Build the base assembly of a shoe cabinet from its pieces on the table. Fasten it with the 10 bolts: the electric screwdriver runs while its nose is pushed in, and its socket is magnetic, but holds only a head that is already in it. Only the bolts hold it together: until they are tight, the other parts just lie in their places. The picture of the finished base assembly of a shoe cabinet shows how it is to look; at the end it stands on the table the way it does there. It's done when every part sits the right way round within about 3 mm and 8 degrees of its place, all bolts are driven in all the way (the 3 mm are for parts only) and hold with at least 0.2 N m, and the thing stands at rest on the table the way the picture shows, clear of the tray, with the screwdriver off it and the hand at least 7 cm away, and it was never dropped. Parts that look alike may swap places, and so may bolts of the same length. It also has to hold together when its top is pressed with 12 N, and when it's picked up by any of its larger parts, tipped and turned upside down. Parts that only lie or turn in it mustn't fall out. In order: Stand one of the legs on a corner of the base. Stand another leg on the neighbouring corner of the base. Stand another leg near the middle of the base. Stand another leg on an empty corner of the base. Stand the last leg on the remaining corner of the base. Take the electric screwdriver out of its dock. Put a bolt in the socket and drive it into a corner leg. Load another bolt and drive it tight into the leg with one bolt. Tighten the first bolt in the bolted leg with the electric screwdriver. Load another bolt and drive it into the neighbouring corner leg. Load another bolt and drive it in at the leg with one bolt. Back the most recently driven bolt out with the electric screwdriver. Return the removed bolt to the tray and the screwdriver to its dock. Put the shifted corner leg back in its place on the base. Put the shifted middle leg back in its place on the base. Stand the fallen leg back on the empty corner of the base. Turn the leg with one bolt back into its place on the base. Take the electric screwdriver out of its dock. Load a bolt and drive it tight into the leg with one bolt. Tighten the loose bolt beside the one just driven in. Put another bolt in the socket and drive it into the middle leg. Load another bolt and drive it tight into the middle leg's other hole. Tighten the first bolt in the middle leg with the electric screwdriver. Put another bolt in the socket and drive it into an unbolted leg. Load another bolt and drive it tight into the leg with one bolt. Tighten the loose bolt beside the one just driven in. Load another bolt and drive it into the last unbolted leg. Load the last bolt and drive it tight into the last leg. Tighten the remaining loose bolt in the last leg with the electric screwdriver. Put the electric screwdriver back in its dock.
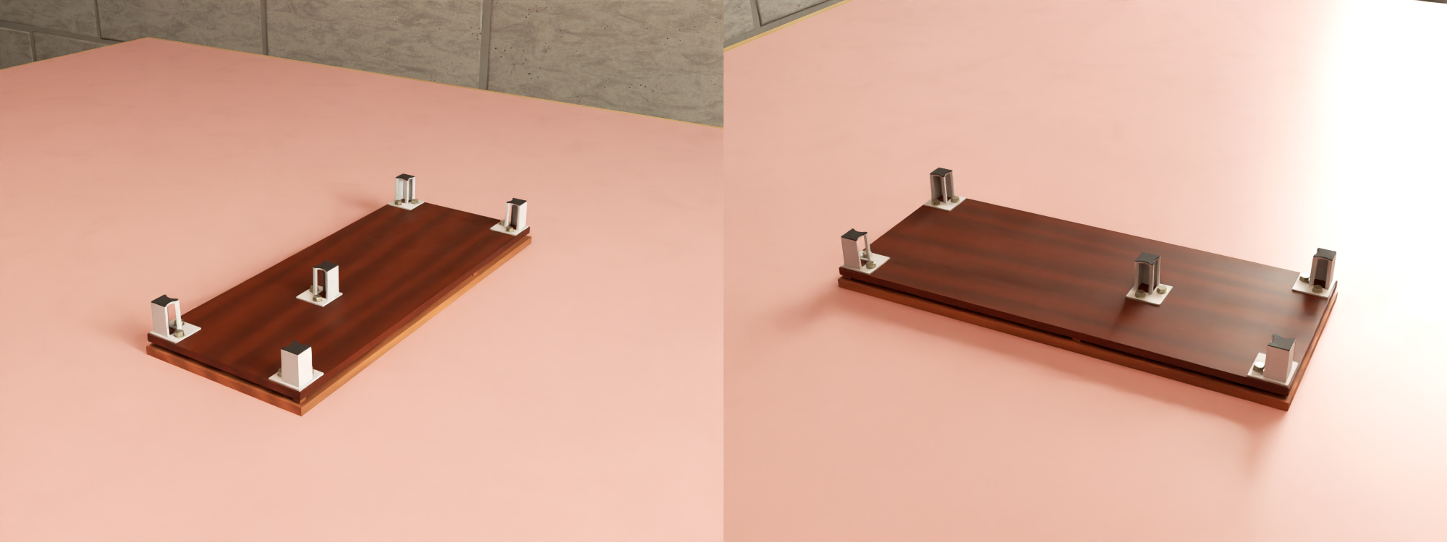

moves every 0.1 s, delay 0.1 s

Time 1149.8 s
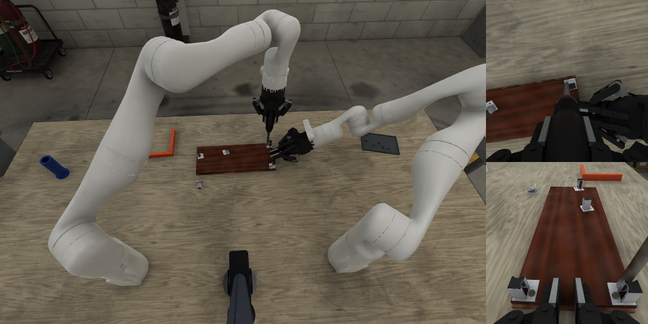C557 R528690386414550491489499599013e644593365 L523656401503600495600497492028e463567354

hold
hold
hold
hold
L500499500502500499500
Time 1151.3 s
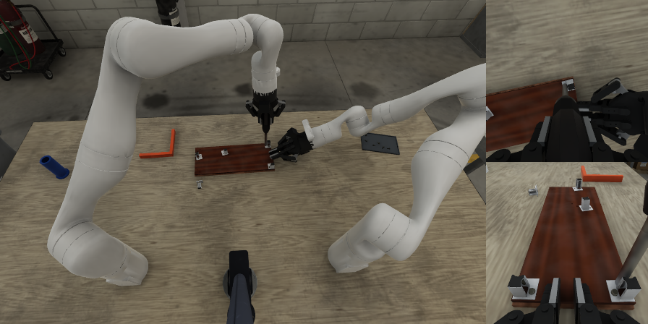C557 R528690386414549491489499599013e644594365 L519656400512599498599488491029e452557352

L503496507497500499500
L506495505498500501500
L507494502501500502500
L506494498504499501500
L504495495506500499500
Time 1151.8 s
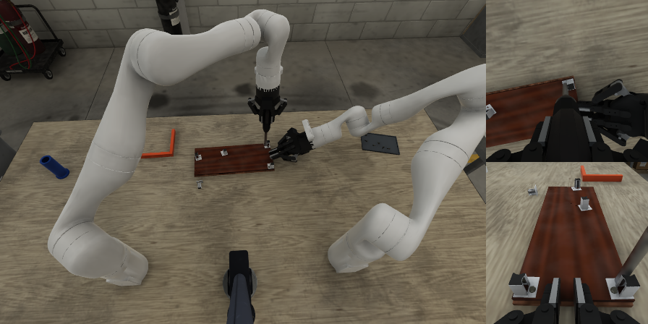C557 R528690386414549491489499599013e644594365 L520656401506600496599494492028e459563353

L501496494507500496500
L498497494508500494500
L497497494507500493500
L501498495505500497500
L506499497502500501500
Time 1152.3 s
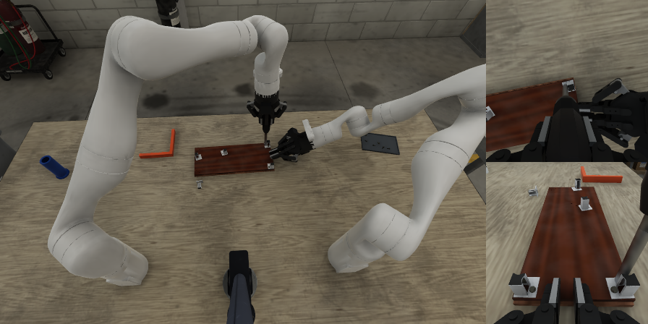C557 R528689386413549491489499599013e644594365 L520655399509600505599492491029e455555347

L508499501500500503500
L507500503498500502500
L508498504497500502500
L507498503498500500500
L505497502499500499500
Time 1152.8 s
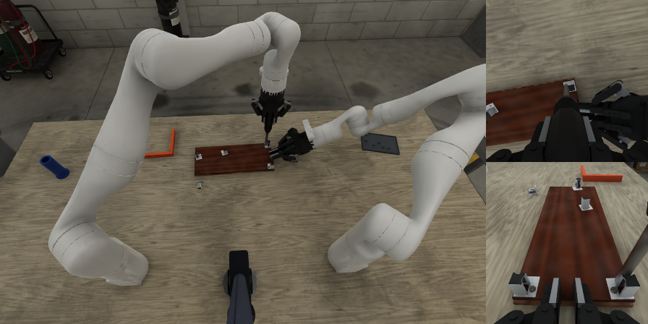C557 R528690386414550491489499599013e644593365 L522656400502600500600498492028e462563350

hold
L502498500
L502497500
hold
hold
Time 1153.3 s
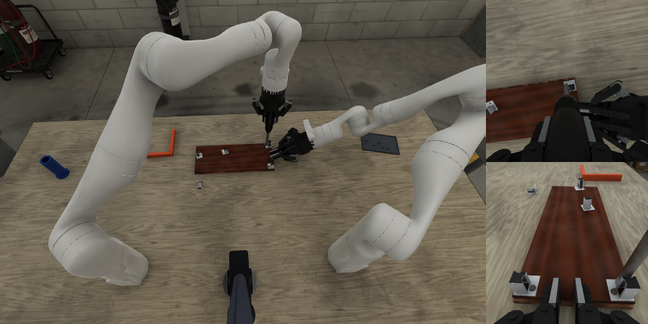C557 R528690386414550491489499599013e644593365 L523656401502600499600498492028e462564351

hold
hold
hold
hold
hold
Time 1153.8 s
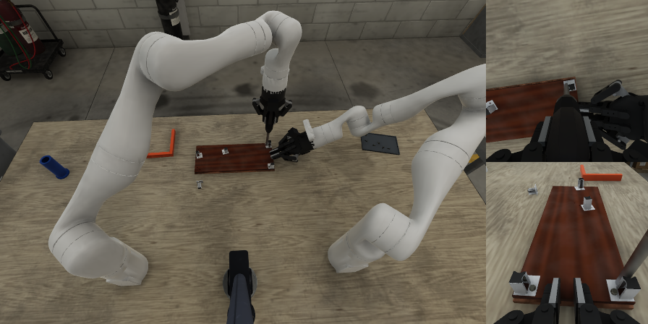C557 R529690386414550491489499599013e644593365 L523655400502600499600498492028e462563351

hold
hold
hold
hold
L501498500
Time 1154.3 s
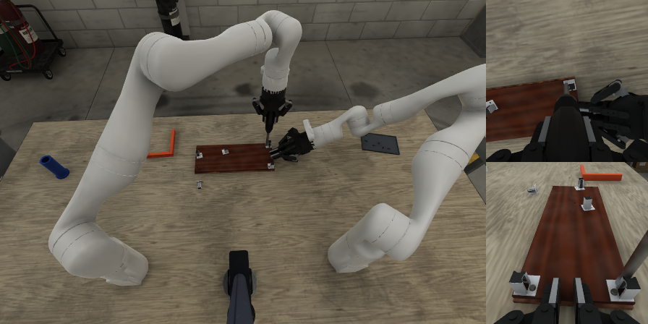C557 R529690386414550491489499599013e644593365 L523655400502600499600498492028e462564351

hold
hold
hold
hold
hold
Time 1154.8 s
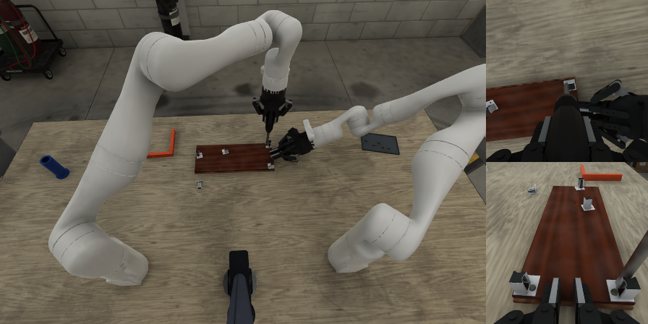C557 R529690386414550491489499599013e644593365 L523655400502600499600498492028e462564351

hold
hold
hold
hold
hold
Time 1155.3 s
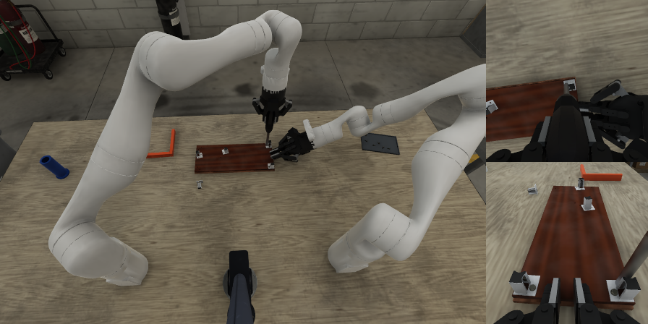C557 R529690386414550491489499599013e644593365 L523655401502600499600498492028e462563351

hold
hold
hold
hold
hold
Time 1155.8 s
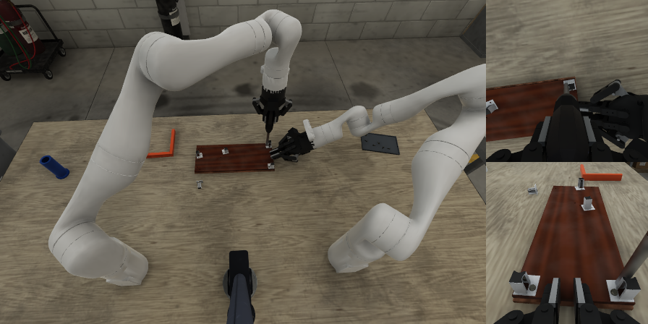C557 R529690386414550491489499599013e644593365 L523655401502600499600498492028e463564351

hold
hold
hold
hold
hold
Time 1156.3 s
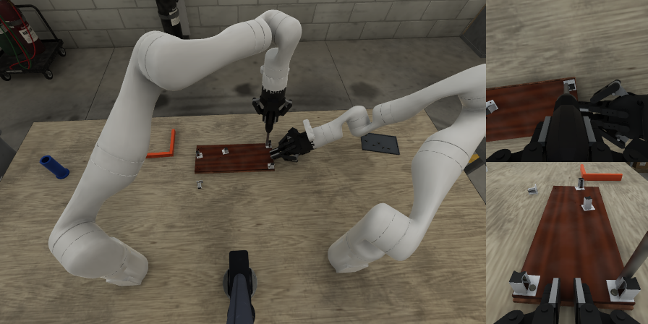C557 R529690386414550491489499599013e644593365 L523655400502600500600498492028e462563350

hold
hold
hold
hold
hold
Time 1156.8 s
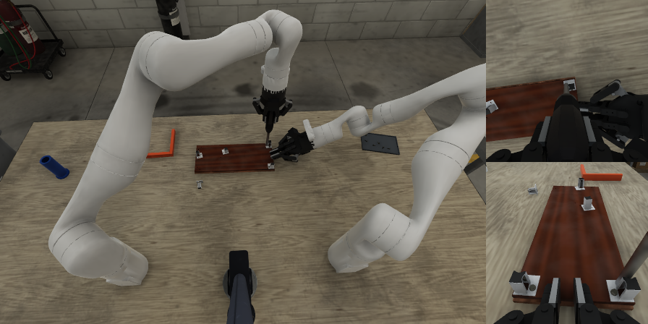C557 R529690386414550491489499599013e644593365 L523655400502600500600498492028e462563350

hold
hold
hold
hold
hold
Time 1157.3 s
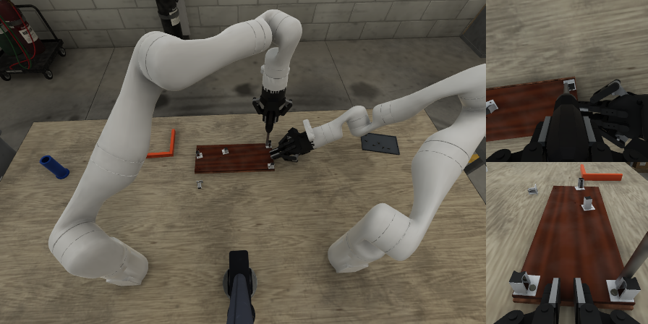C557 R529690386414550491489499599013e644593365 L523655400502600500600498492028e462563350

hold
hold
hold
hold
hold
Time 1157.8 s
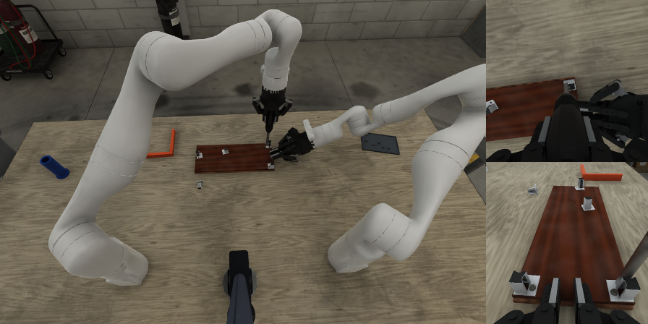C557 R529690386414550491489499599013e644593365 L523655401502600500600498492028e462563351

hold
hold
hold
hold
hold
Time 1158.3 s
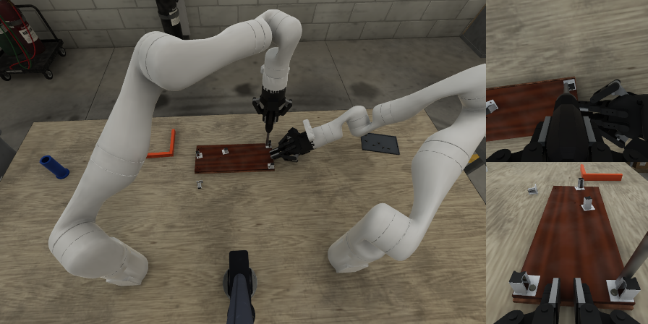C557 R529690386414550491489499599013e644593365 L523655400502600499600498492028e462563351

hold
hold
hold
hold
hold
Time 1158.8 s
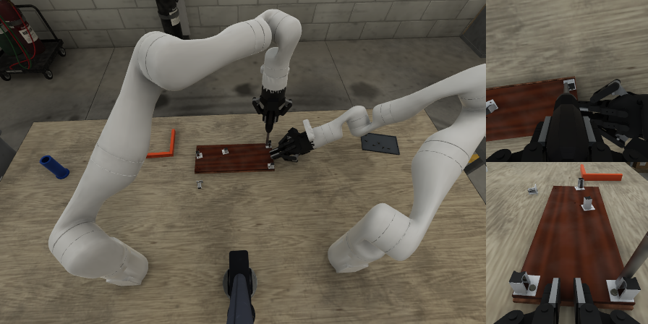C557 R529690386414550491489499599013e644593365 L523655401502600499600498492028e462563351

hold
hold
hold
hold
hold
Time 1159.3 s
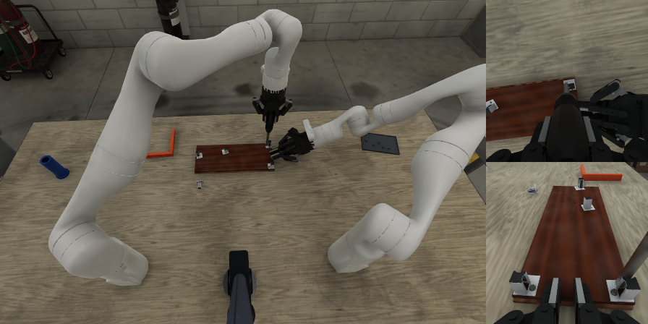C557 R529690386414550491489499599013e644593365 L523655400502600500600498492028e462563350

hold
hold
hold
hold
L501502500
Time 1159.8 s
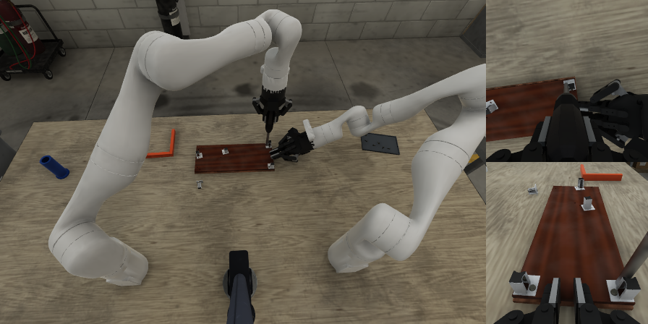C557 R529690386414550491489499599013e644593365 L523655400502600500600498492028e462563350

L501501500
hold
hold
hold
hold
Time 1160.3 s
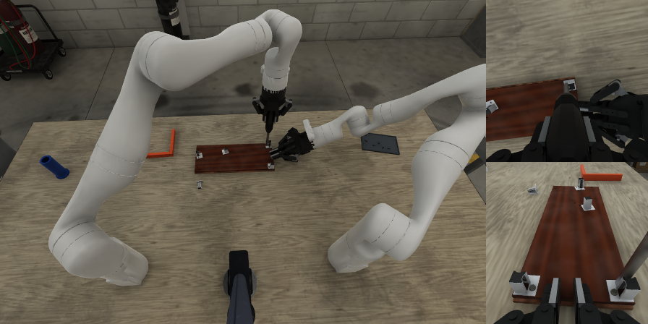C557 R529690386414550491489499599013e644593365 L523655400502600500600498492028e462563350

hold
hold
hold
hold
hold
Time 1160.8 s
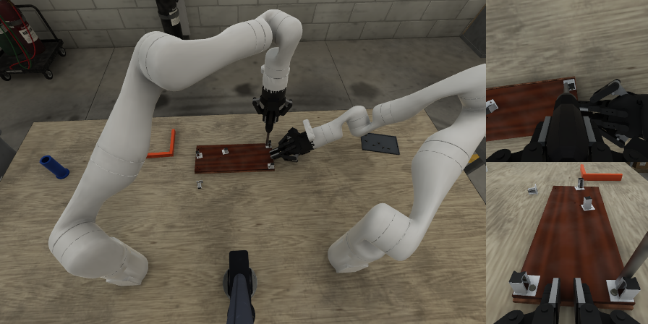C557 R529690386414550491489499599013e644593365 L523655400502600499600498492028e462563350

hold
hold
hold
hold
hold
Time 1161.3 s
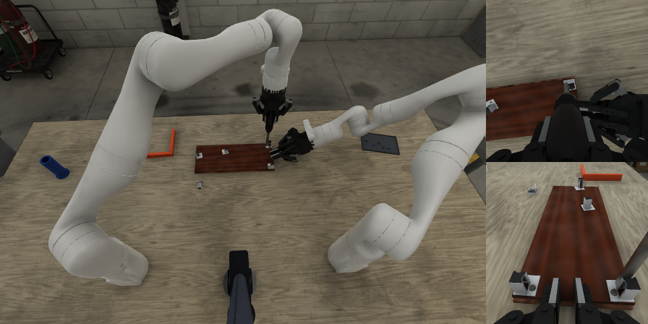C557 R529690386414550491489499599013e644593365 L523655400502600499600498492028e462563350

hold
hold
L501501500
hold
hold
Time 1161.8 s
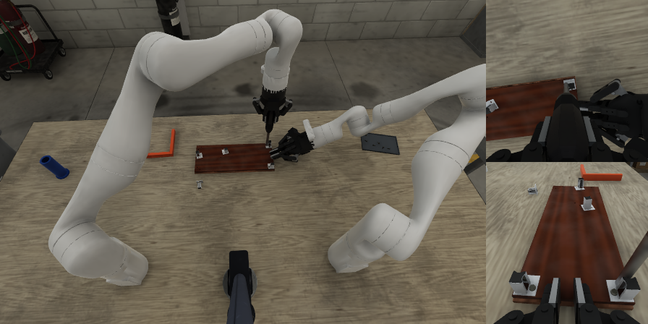C557 R529690386414550491489499599013e644593365 L523655400502600499600498492028e462563351

L501502501
L501501501
R500502500 L501501500
R500499500 L501501500
R498497501
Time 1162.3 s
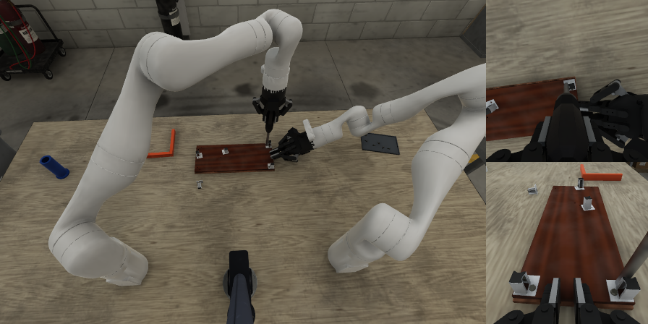C557 R529690386414550491490500599013e644593365 L523655400502600500600498492028e462563350

R495497502500501500500
R492499502500501500500
R492501502500502500500
R494501501
R498503501
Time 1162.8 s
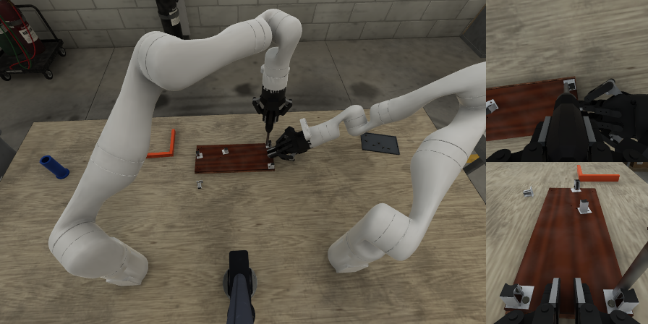C557 R525689387414550493491500600013e643593366 L523655400502600499600498492028e462563351

R500503501
R501504501
R501505500
R500507500
R500508500 L500501501501496499500
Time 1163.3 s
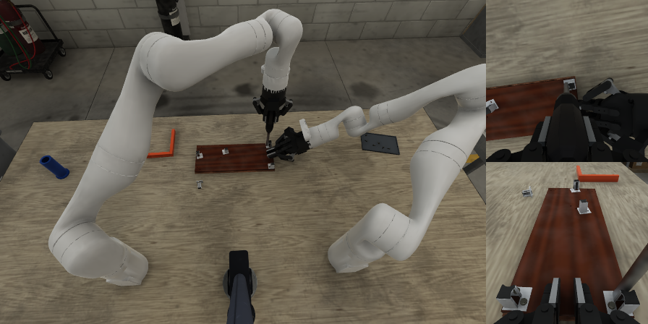C557 R525690387414550493491499600013e643594366 L523655400502600499600498492028e463564351

L501500501500490499500
L502501501501486500500
L502500500501484500500
L502500500501485500500
L501500501501485500500
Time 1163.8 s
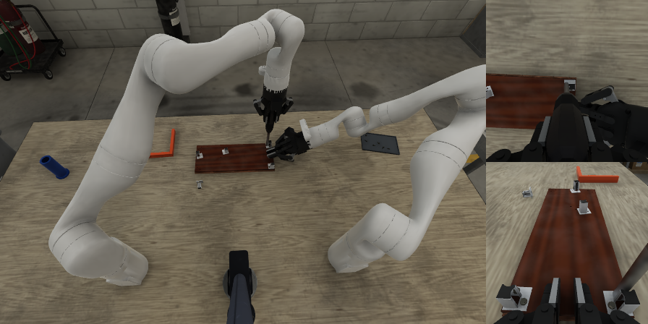C557 R525690387413549493491499600013e644595366 L523655400501600499599499513028e464564350

L501500501500485500500
L501500501501485501500
L501501501501485501500
L501501501501485501500
L500501501500485500500
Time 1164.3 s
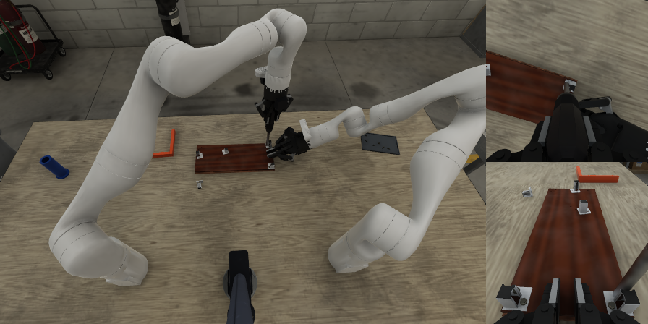C557 R525690387413549493491499600013e644595366 L524655401500600499591501542028e467566349

L500501501501485500500
L501501502501485501500
L501500502501485501500
L501501501501489501500
hold
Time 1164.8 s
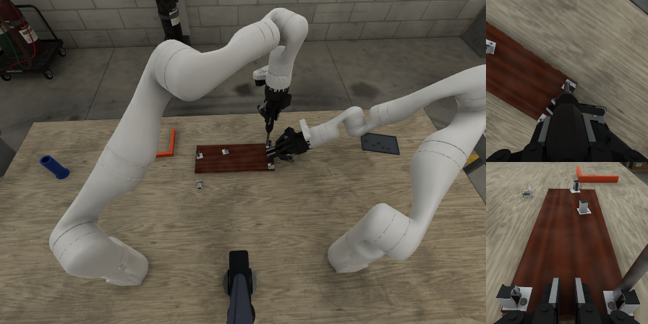C557 R525690387413549493491499600013e644595366 L524654401499600499578501562028e469567349

L500501501
hold
hold
hold
hold
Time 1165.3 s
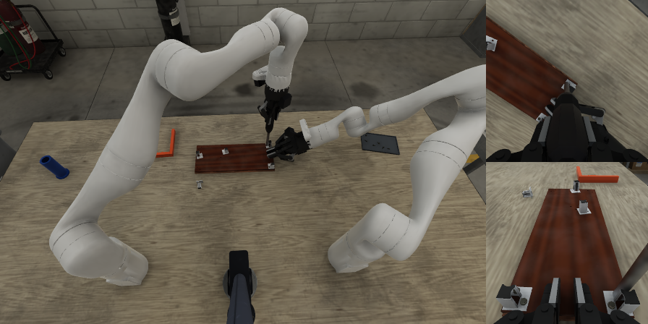C557 R525690387413549493491499600013e644595366 L524654401499600498577502564028e469567349

hold
hold
hold
L500502501
L500501501
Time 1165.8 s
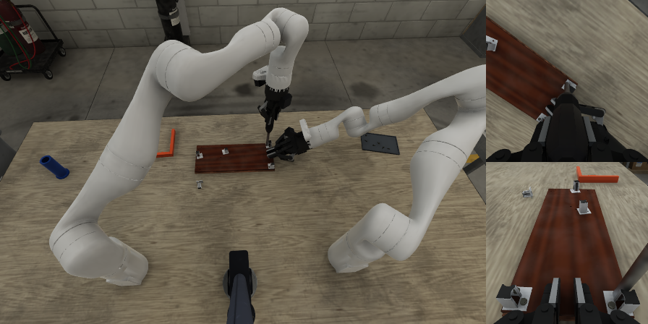C557 R525690387413549493491499600013e644595366 L524654401499600498577502564028e469567349

hold
hold
hold
hold
hold
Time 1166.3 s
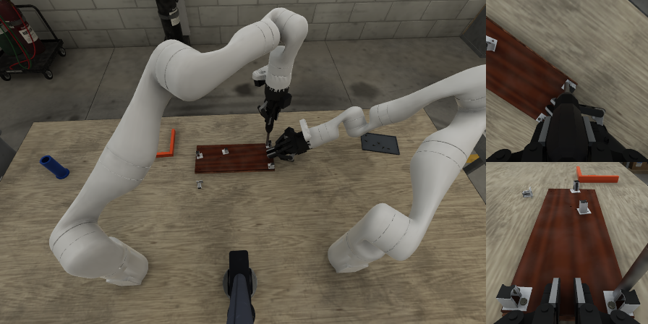C557 R525690387413549493491499600013e644595366 L524654401499600499577501564028e469567349

hold
hold
hold
hold
L500502501
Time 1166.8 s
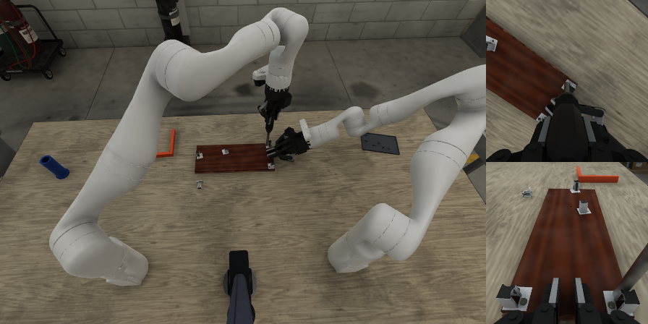C557 R525690387413549493491499600013e644595366 L524654401499600498577502564028e469567349

L500501501
hold
hold
L500501500
hold
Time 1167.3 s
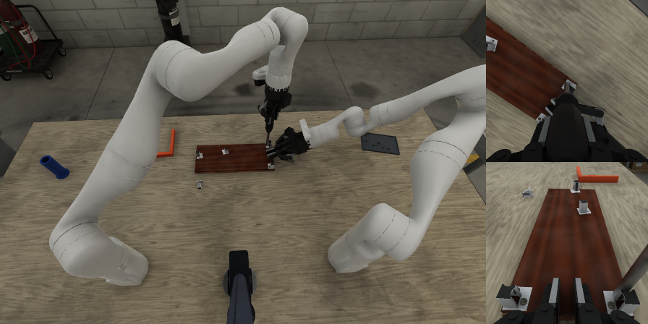C557 R525690387413549493491499600013e644595366 L524654401499600498577502564028e469568349

hold
hold
hold
hold
L500502501
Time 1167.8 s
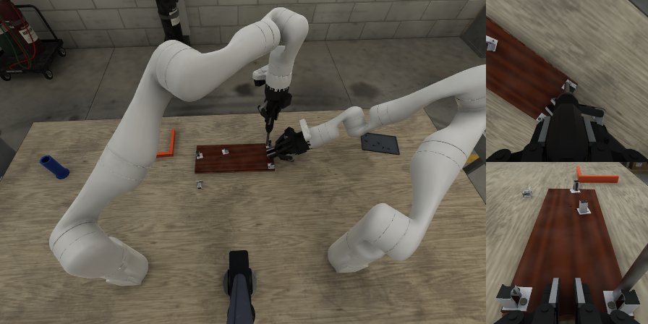C557 R525690387413549493491499600013e644595366 L524654401499600498577502564027e469567349

L500501501
L500502500
L500501500
hold
hold
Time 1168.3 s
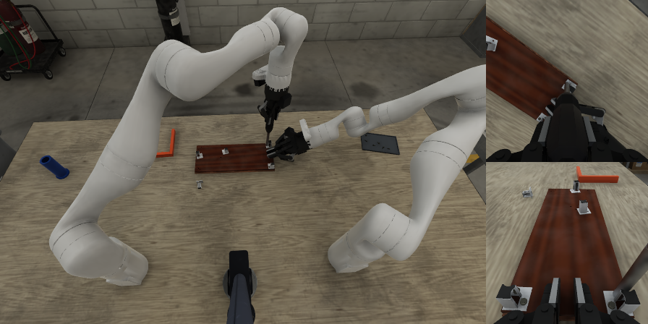C557 R525690387413549493491499600013e644595366 L524654401499600498577502564028e469567349

L500502501
L501501501
L500502500
L500501500
hold
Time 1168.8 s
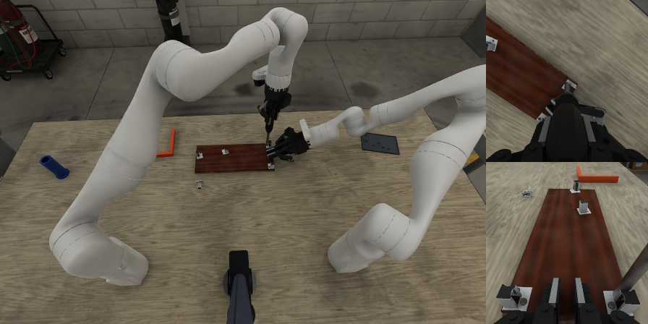C557 R525690387413549493491499600013e644595366 L524655401499600498577502564028e469568349

hold
hold
hold
hold
hold
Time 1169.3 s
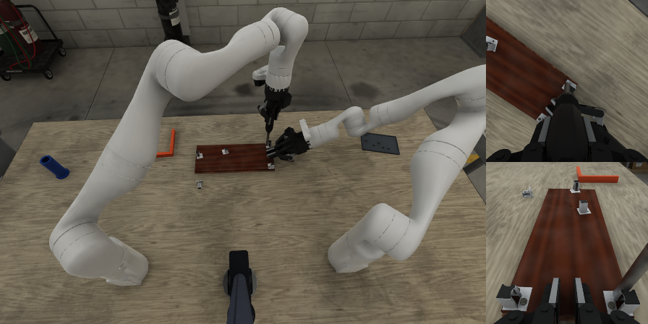C557 R525690387413549493491499600013e644595366 L524654401499600498577502564028e469567349

hold
L501502501
hold
hold
hold
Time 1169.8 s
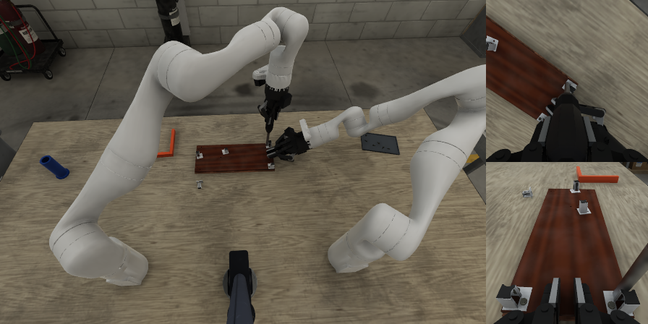C557 R525690387413549493491499600013e644595366 L524654401499600498577502564028e469568349

L500501500
L499499499502500499500
L498498498503500498500
L498497497504500498500
L498497496504500498500
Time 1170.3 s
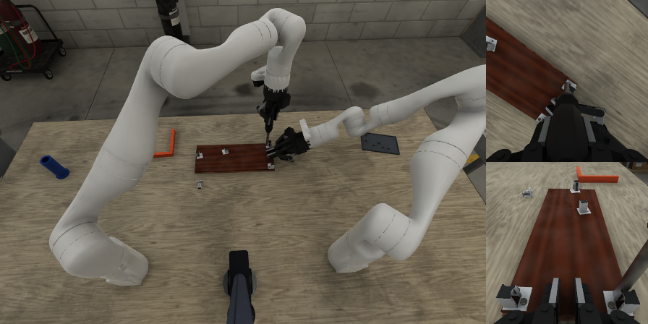C557 R525690387413549493491499600013e644595366 L523654400501600500577499564028e467565348

L497497495504500497500e487481491
L496497495504500497500
L496497495504500497500
L496497494504499496500
L495499494504499497500
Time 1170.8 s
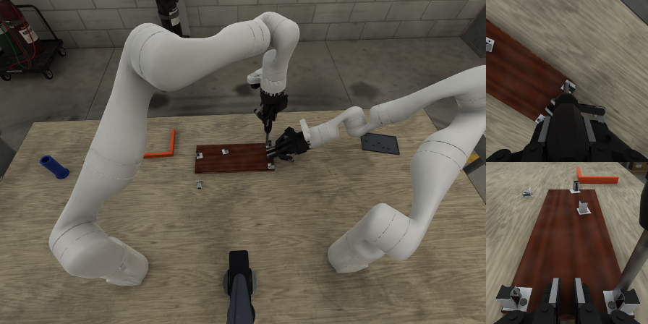C557 R525689387413549493491499600013e644595366 L522654399505600505577493564028e462557344

R500500500500500500500 L500499501500500500500
R500501500 L501500503499500500500
hold
L499500500
hold
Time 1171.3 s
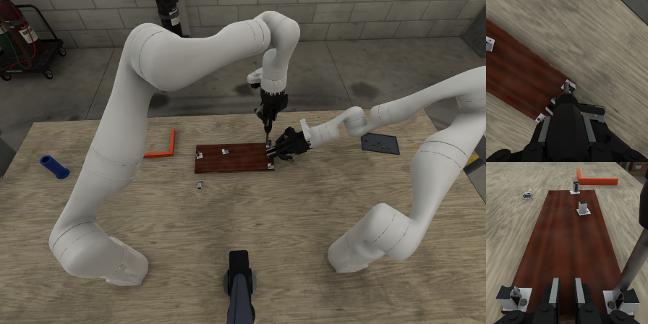C557 R525689387413549493491499600013e644595366 L522653398504600504577494564028e462557344

hold
hold
hold
hold
hold
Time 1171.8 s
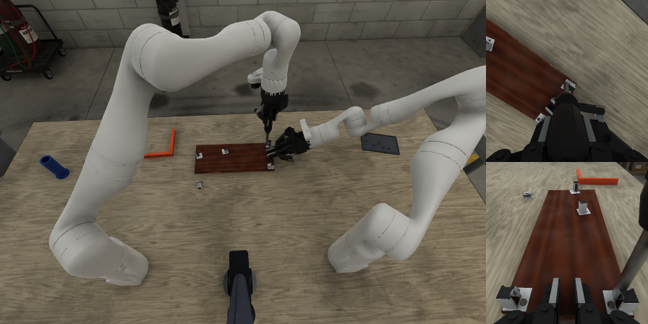C557 R525689387413549493491499600013e644595366 L522653398504600504577495564028e463558344

hold
hold
hold
hold
hold
